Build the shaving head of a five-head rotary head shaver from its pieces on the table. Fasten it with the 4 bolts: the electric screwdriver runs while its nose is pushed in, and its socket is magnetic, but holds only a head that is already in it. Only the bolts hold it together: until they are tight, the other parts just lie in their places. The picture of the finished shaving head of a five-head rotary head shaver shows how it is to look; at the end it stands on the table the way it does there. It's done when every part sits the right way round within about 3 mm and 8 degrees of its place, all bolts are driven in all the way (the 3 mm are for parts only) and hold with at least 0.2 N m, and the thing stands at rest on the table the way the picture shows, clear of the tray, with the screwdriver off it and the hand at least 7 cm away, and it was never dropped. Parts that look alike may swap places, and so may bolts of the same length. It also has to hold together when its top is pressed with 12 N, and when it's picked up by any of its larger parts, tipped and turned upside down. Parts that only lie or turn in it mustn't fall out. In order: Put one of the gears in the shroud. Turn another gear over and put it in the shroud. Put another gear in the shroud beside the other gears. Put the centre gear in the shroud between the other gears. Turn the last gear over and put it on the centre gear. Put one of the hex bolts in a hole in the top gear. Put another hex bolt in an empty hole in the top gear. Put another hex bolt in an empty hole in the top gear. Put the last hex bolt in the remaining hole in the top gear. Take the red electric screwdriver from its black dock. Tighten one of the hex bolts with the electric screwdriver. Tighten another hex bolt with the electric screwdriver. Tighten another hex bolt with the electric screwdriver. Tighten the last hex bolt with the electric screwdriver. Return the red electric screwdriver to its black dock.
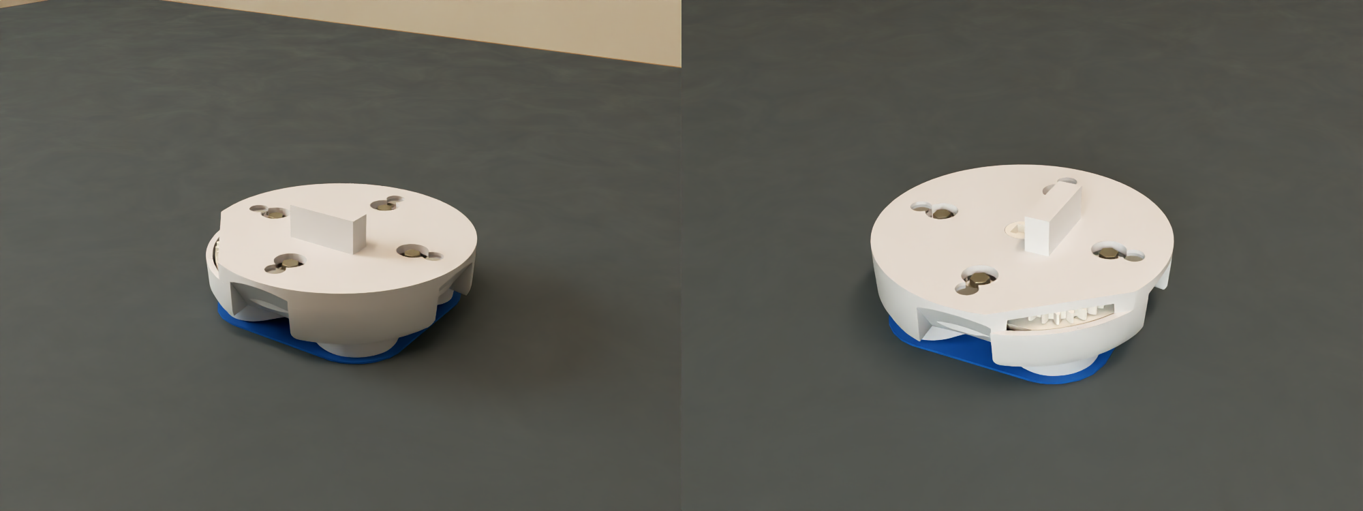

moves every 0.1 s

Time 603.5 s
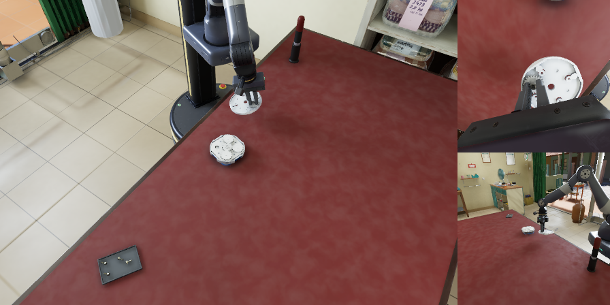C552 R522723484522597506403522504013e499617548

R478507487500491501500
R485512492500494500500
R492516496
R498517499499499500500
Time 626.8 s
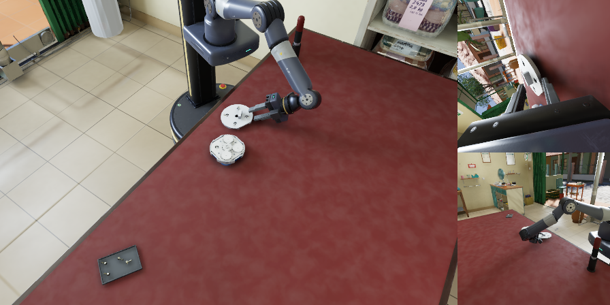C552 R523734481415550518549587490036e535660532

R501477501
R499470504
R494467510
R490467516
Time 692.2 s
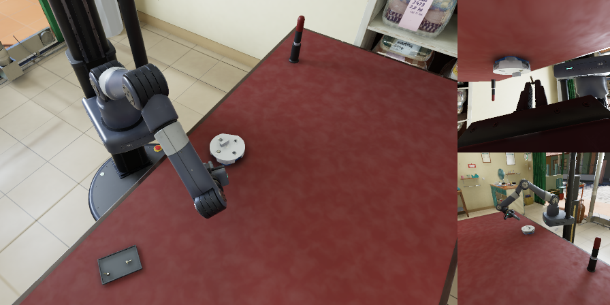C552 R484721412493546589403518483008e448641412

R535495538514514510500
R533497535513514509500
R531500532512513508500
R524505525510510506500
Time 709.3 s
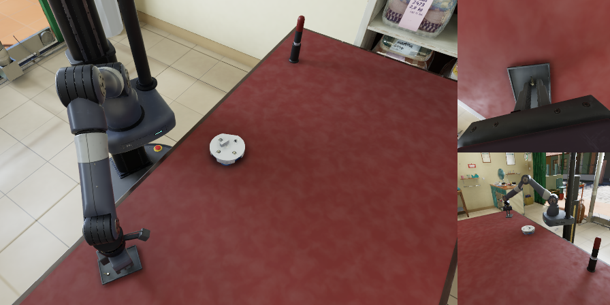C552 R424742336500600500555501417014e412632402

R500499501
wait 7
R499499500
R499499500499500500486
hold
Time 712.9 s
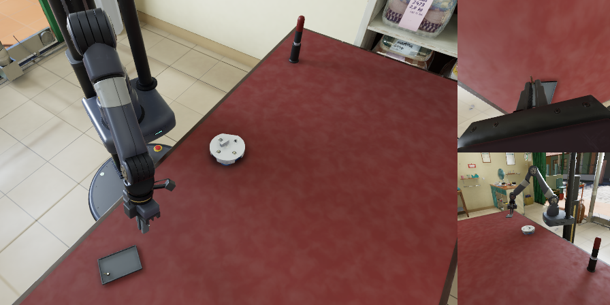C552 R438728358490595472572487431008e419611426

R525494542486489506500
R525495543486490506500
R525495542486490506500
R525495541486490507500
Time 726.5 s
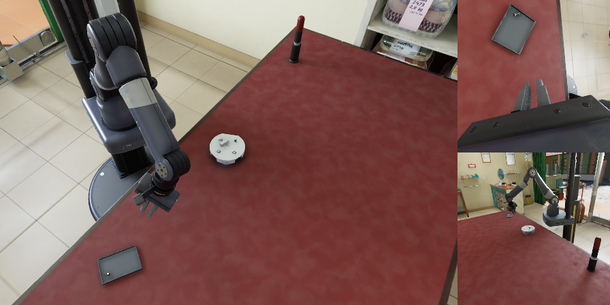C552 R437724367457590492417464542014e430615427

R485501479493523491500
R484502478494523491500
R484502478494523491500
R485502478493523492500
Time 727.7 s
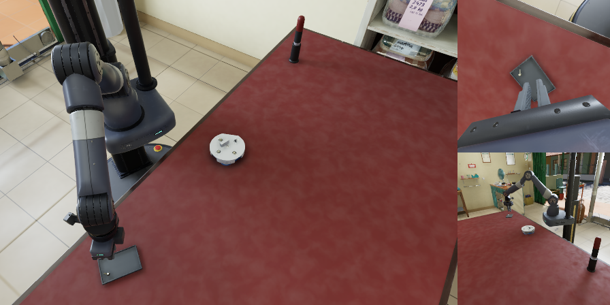C552 R417727337490599495499504600014e411623410

R486506479495521492500
R489508483495519494500
R492511488496515496500
R495511493497509497500
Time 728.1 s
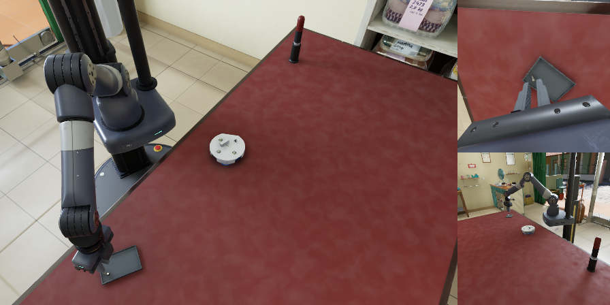C552 R413731330496600491525510596014e407626406

R497510496498504498500
R498507499
hold
R500500501500500500500
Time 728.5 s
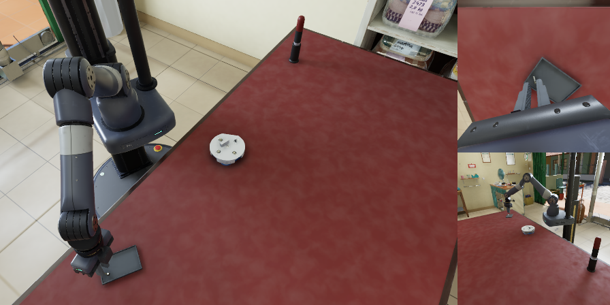C552 R412734329497599490527510596014e406628405

hold
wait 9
R501501501
R503504500
R506508498
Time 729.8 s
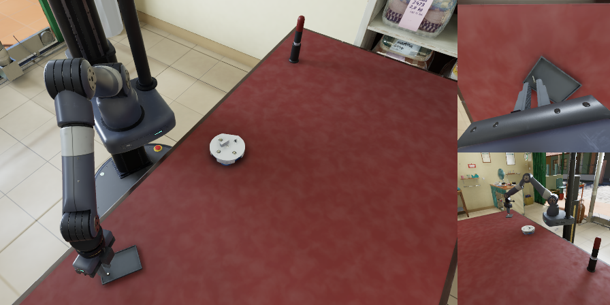C552 R413735329497599490527510596014e407629404

R507511497
R505511498
R503509499
R501505500
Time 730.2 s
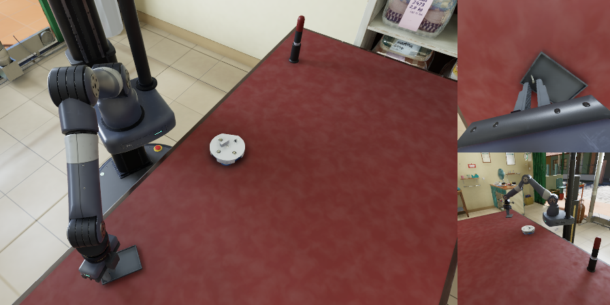C552 R415740328497599490527510596014e408632402

R500502501
R500501501
hold
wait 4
R500500501
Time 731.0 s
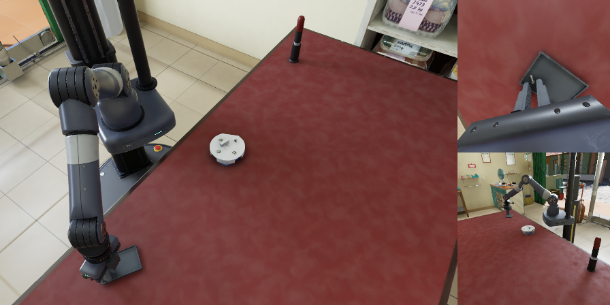C552 R416741328497599490527510596014e408632401

R500501501
R500502501
R500502501
R500499501
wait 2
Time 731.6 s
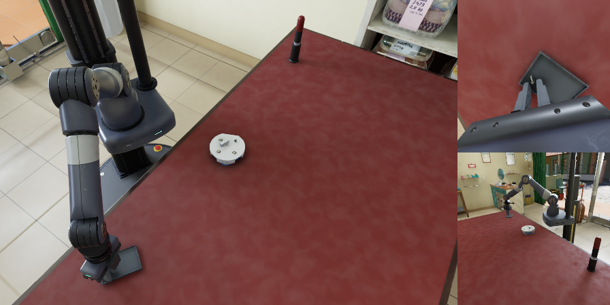C552 R416741328497599490527510596014e408632401

hold
hold
hold
hold
R499499501
R498499500500499500486
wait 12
R500499501
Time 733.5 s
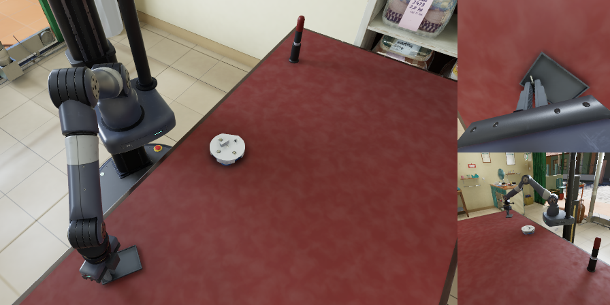C552 R415741328497599490526510596008e408633401

R500496501
R500490501
R501483502
R503479506501498499500
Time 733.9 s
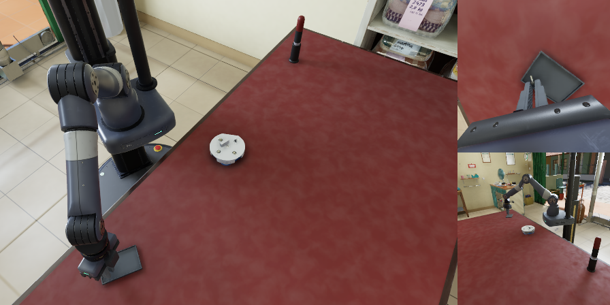C552 R416736328498599490526510596008e408631403

R508478512503495497500
R515481520505493494500
R521487529507489492500
R526491535508486490500
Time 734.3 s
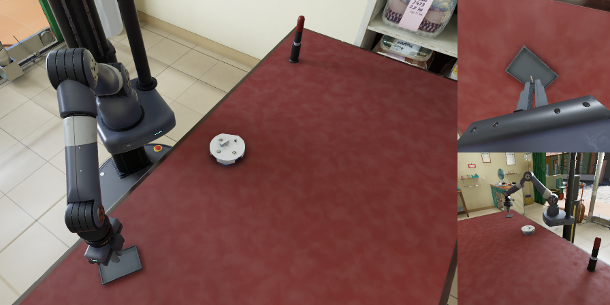C552 R423729338508600499513500599008e408624408

R529494539510485489500
R529495540510485489500
R530495541510485488500
R531496541510484488500
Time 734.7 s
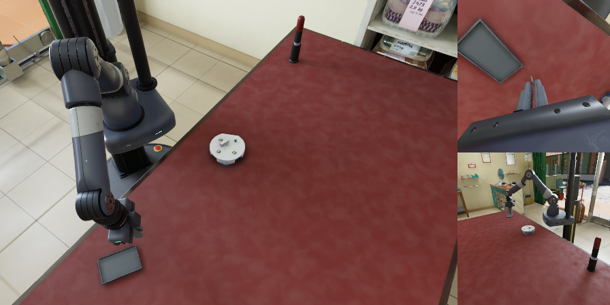C552 R437727356523596517489486598008e410620412

R530496540510484488500
R529496540511484488500
R528496540511484488500
R530496540510484488500
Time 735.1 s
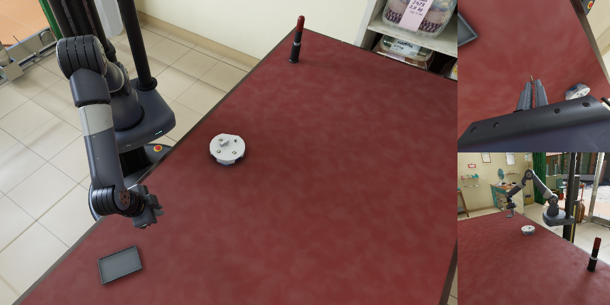C552 R450725373532587538462476589008e414620413

R530496540510485488500
R530495541510484488500
R529495540510484488500
R528496540510484488500
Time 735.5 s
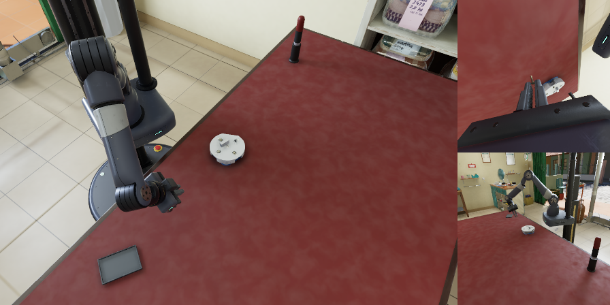C552 R463723390535574557438473573008e420621414

R528496540511484489500
R529496540511484489500
R529496540510485488500
R528496539510485488500
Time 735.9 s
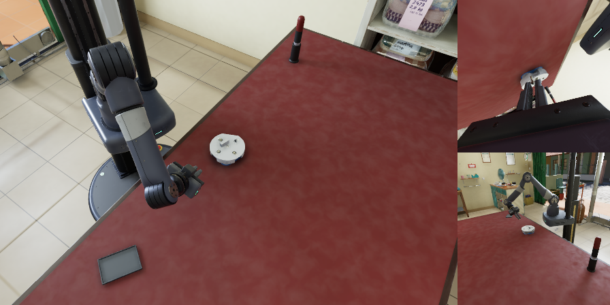C552 R476722407531558575418476552008e430625414

R527496539510485488500
R528496539510484488500
R528495539510484489500
R528495539510485489500
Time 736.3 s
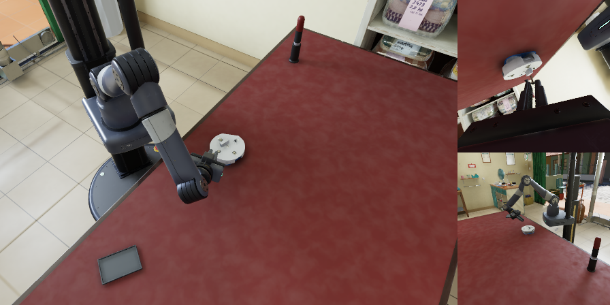C552 R489720424519541589405485527008e442631416

R529495539510485488500
R528496537510485488500
R527498536509486489500
R524501532508487490500
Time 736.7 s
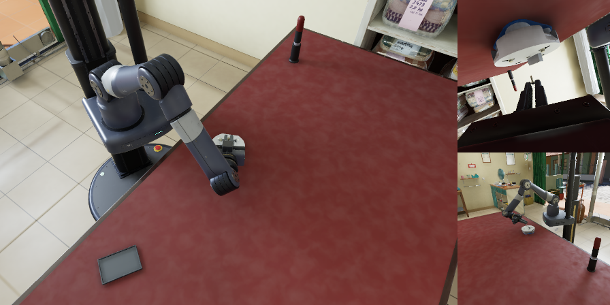C552 R501719440503526596400500503008e456640421

R518506525506490493500
R511511517505494495500
R505514509503497497500
R501514504
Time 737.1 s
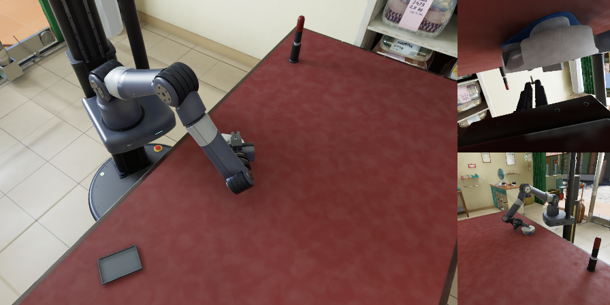C552 R506725446496520598400506495008e464648423

R500510501
R499505500
R499502500
hold
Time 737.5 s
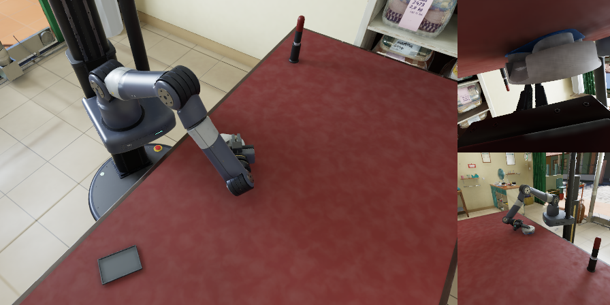C552 R506727447496520598400506495008e465650423

hold
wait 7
R498500500
R498502500
R498504500
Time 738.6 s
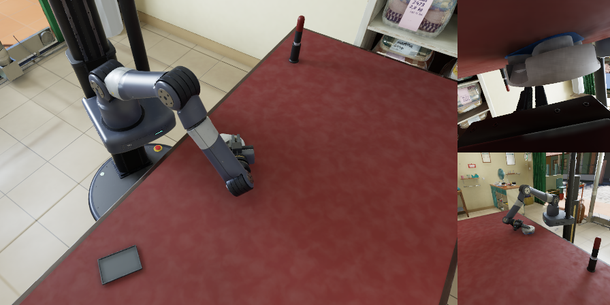C552 R506728447496520598400506495008e465651423

R499504501500499499500
R499503501
R499502501
R499502500
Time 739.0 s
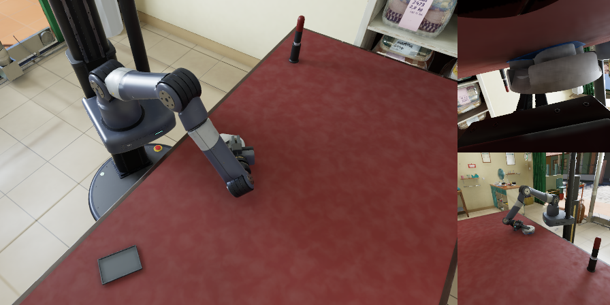C552 R506729447496520598400507494008e466652422

R499503500
R498503500
R499499500
hold
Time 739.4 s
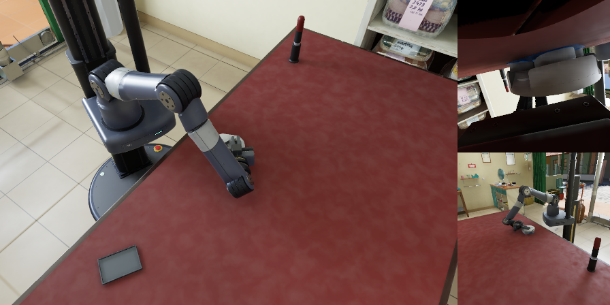C552 R506730447496520598400507494008e466653422

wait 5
R498500500
hold
R499500500
hold
R499500501499500500500
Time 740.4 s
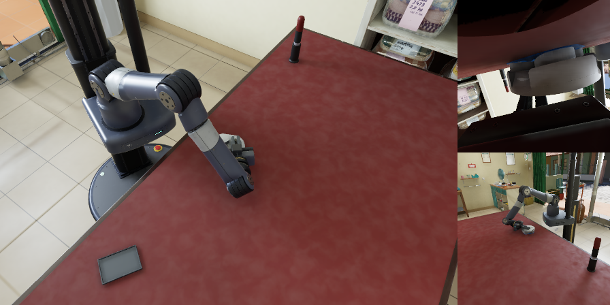C552 R506730446496520598400507494008e466653422

hold
hold
R498500501
R498500500
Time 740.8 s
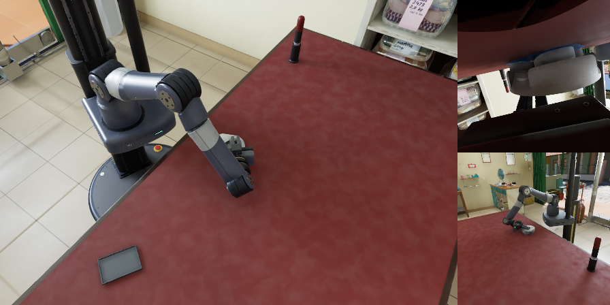C552 R506730447496521598400507494008e466652422

R498500499
R499500499
R501500499
hold
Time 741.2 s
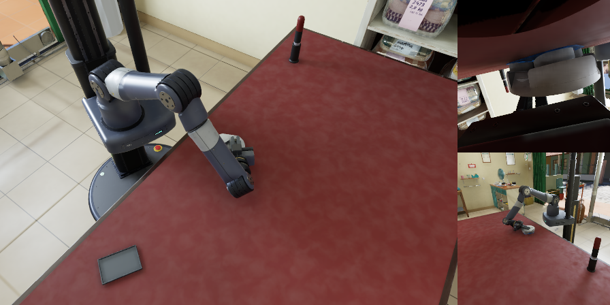C552 R506730447495520598400506494008e466653422

R501500500
R500500501
R499500502
R499499501
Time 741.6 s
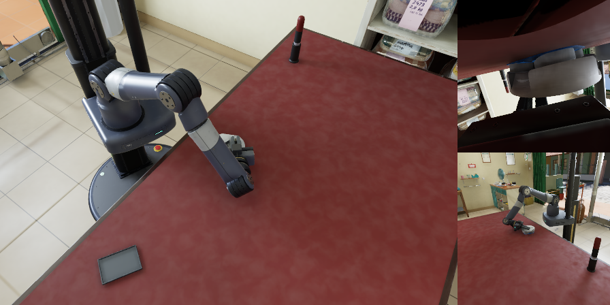C552 R506730447496521598400507494008e466653422

R499499500
R499499499
hold
hold
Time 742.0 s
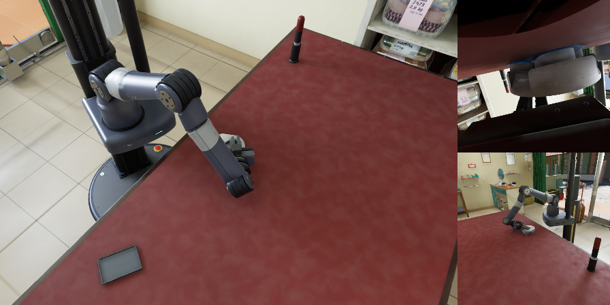C552 R506730447496521598400507494008e466653422

hold
hold
hold
R499500500
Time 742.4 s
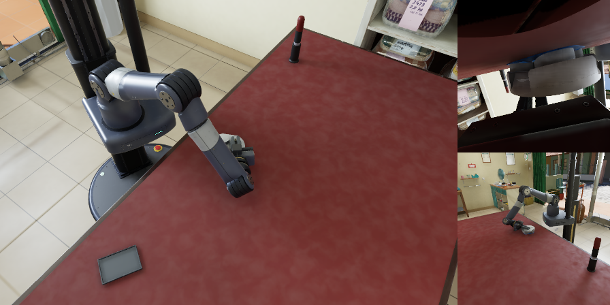C552 R506730447496521598400507494008e466653422

hold
R499501501
hold
R499500500
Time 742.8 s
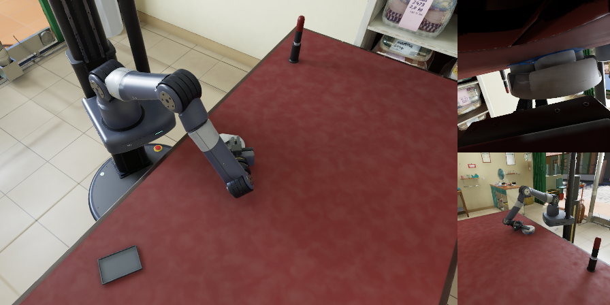C552 R506731447496521598400507494008e466653422

R499500500
hold
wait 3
R499499500500500500514
R499499500500500500506
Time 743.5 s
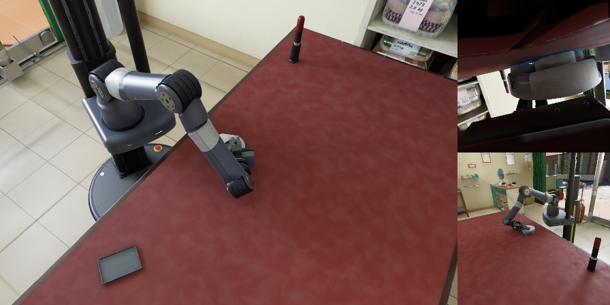C552 R506731447496521598400507494012e466653422

R499498501
hold
hold
hold
